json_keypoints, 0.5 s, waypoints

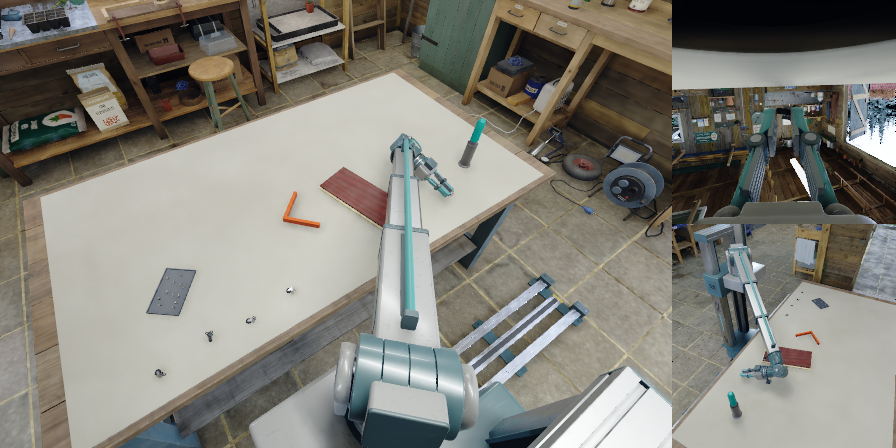R 487 -645 40, -90 -24 -37, 26 -97 0, 14. Base. Camera 18 130 902, 51 -33 -79, -54 -84 0
{"arm": {"points": [594.5, -616.0, 84.6, 482.3, -628.3, 40.4, 491.1, -661.1, 40.3]}, "base": [0.0, 0.0, 0.000]}

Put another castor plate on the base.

{"arm": {"points": [579.0, -570.9, 162.1, 487.1, -574.4, 83.6, 488.0, -602.6, 89.1]}}
